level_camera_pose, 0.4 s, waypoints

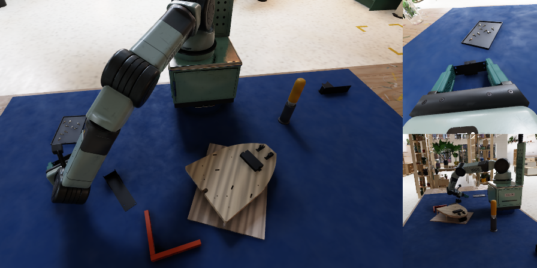R -451 611 407, -57 44 69, 77 0 63, 71. Camera 633, 1 75 66, 100 -2 0
R387653352443544569577500563071

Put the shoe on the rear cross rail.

R388645351455571554577500564061
